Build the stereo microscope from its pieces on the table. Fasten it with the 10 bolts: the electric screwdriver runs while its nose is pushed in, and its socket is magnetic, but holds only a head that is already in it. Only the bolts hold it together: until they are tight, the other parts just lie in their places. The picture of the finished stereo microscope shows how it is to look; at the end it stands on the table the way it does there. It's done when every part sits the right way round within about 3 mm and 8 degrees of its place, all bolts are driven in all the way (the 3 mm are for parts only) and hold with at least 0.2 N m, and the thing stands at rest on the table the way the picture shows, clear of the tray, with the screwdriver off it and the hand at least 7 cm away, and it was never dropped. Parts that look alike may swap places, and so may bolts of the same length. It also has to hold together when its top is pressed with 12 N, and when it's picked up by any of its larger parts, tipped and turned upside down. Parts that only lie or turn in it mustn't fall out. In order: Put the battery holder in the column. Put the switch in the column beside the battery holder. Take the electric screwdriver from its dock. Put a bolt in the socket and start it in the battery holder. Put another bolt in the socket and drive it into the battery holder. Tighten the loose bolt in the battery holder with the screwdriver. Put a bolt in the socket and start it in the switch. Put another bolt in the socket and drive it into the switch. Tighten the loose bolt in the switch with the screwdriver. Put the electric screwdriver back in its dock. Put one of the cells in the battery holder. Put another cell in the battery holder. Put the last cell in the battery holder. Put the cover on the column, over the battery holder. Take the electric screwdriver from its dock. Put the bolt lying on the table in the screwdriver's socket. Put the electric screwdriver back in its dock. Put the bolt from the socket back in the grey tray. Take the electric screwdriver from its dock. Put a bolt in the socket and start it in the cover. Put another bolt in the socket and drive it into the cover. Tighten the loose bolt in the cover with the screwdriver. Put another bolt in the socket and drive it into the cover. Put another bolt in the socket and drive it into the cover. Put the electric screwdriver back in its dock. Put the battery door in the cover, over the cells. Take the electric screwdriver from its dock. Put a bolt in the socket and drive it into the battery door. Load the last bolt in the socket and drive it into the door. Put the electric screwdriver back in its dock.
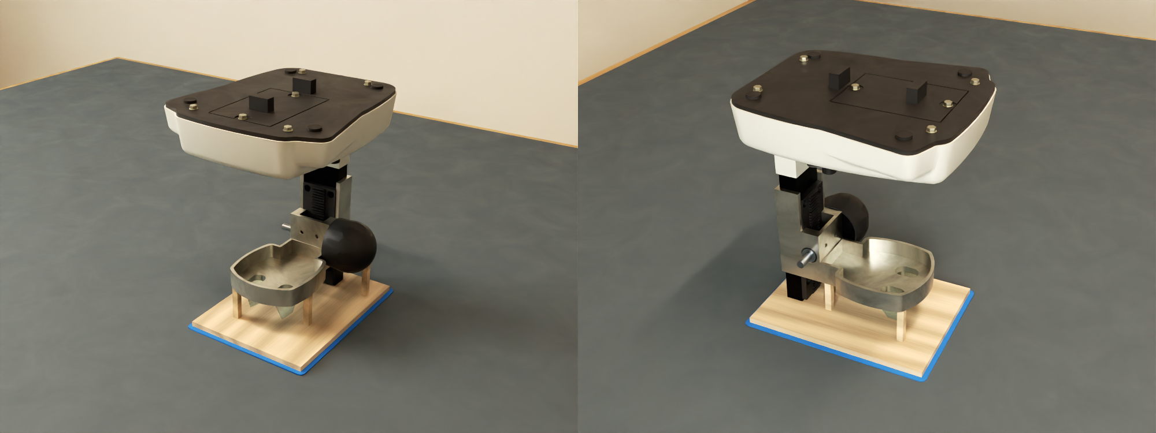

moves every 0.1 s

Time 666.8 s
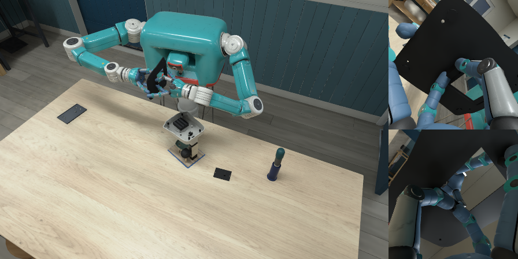C547 R456670484595500469500400500004t500492610i578500621m500509611r416500617e349666546 L458670478409498541502400498013t500512623i588500615m500486623r411500614e564708480

Rt500507494i498500501m500489492r503500502 Lt500481488i494500504m500528481
Rt500502499i499500500m500497499r501500500 Li494500503
Rt500499500i499500500m500501500r501500500 Li494500503
Rt500497500i500500501m500503500r501500500 Li494500503r501500501
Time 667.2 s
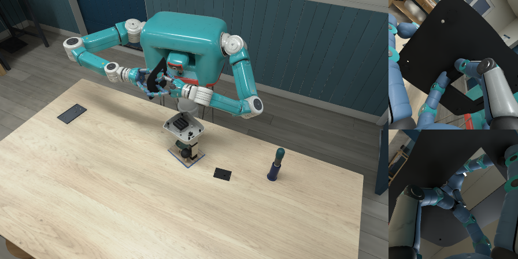C547 R456670484595500469500400500005t500491611i578500621m500510611r416500617e349666546 L458670478409498541502400498012t500512623i581500619m500487623r414500617e564708480

Rt500496500i500500501m500504500r500500501 Li496500502
Rt500494500i502500499m500505500r499500500 Li496500502
Rt500492500i504500497m500507500r496500498 Li496500502
Ri513500491r492500495
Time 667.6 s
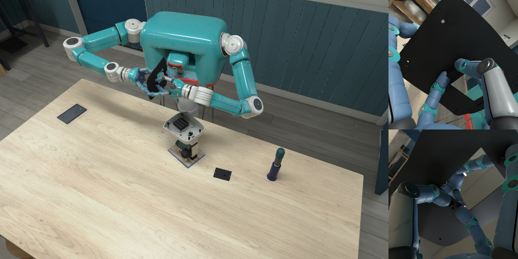C547 R456670484595500469500400500016t500485611i580500620m500515611r415500617e349666546 L458670478409498541502400498012t500512623i579500620m500487623r415500618e564708480

Rr490500493
Ri511500492r489500492
Ri508500494r489500490
Rr492500492
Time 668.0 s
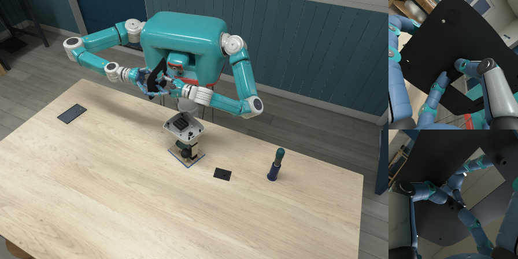C547 R456670484595500469500400500024t500481611i593500611m500518611r405500609e349666546 L458670478409498541502400498012t500512623i577500621m500487623r415500618e564708480

Rr496500496
Ri501500499r501500501
Rr502500503
hold
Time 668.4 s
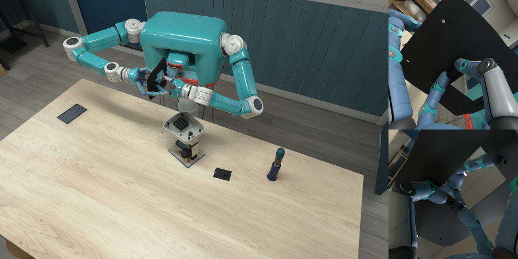C547 R456670484595500469500400500024t500481611i595500610m500518611r402500607e349666546 L458670478409498541502400498012t500512623i576500621m500487623r415500618e564708480

Rr502500502
Ri502500498
hold
hold
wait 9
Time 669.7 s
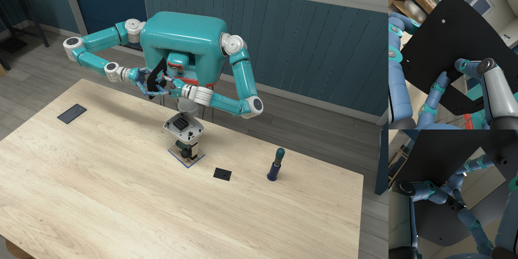C547 R456670484595500469500400500024t500481611i595500610m500519611r404500609e349666546 L458670478409498541502400498012t500512623i576500622m500487623r415500618e564708480

hold
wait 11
R500499501 Lt500481488
R496498501 Lm500527482
R491498503 L501498501
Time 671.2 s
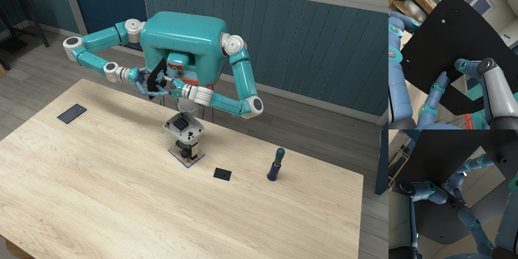C547 R455670484595500469500400500024t500481611i595500610m500519611r404500609e349666547 L458670478409498541502400498012t500512623i576500622m500487623r415500618e564708480

R485497506 L504499499
R480498509500500502500 L508500497501500498500
R474501512502500507500 L514503494502499492500
R469505515504500513500 L518507491503499483500
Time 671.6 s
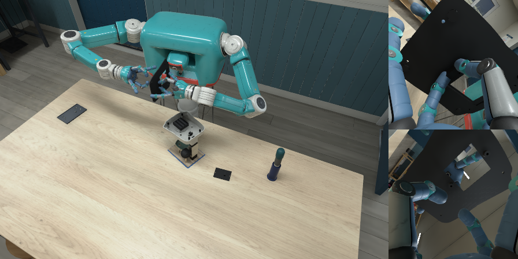C547 R445671488595507469507400498024t500481611i595500610m500519611r404500609e345661554 L462672476409505540493400496012t500512623i576500622m500487623r415500618e568707480

R464509522507499520500 L521512488505497471500
R460512526509499526500 L521517486507495461500
R458511527510500529500 L520520485508491457500
R458511526510500530500 L518522484507487456500
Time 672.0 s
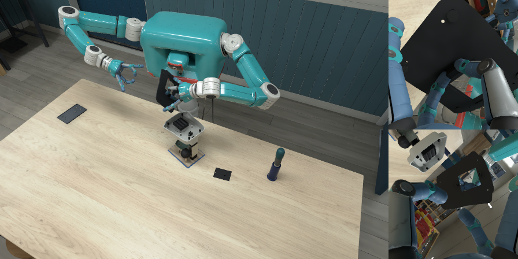C547 R427678498585546472543411485024t500481611i595500610m500519611r404500609e343639570 L471681469421551535442421482012t500512623i576500622m500487623r415500618e577685473

R457512524510500530500 L518523483505483456500
R457513522510500530500 L518524481502481457500
R456512523510500531500 L519523481499478458500
R457510525511500531500 L520522483497476460500
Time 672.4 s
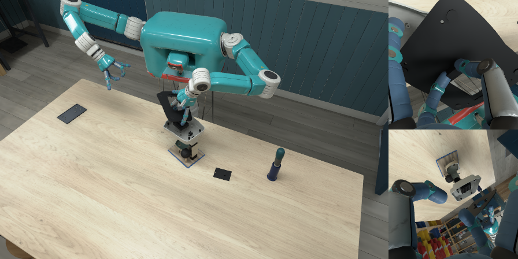C547 R407684508556581481576441474024t500481611i595500610m500519611r404500609e345630581 L480693461459589517415469457012t500512623i576500622m500487623r415500618e572665468

R460511526511500531500 L519520486494475463500
R461513525510499531500 L517518488492477467500
R461512523510499530500 L512513491493483476500
R464510521509499526500 L507508495495490486500
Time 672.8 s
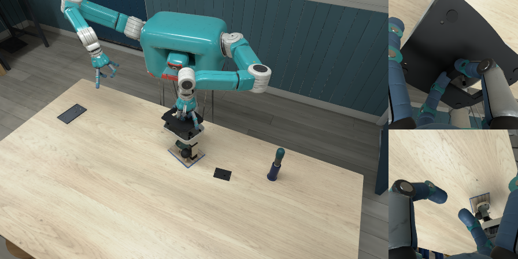C547 R389690519516599495593483469024t500481611i595500610m500519611r404500609e346627585 L488701455497600502425499434012t500512623i576500622m500487623r415500618e561656466

R473507515507500520500 L504503498497495494500
R483505510504500513500
R492502505502499506500
hold
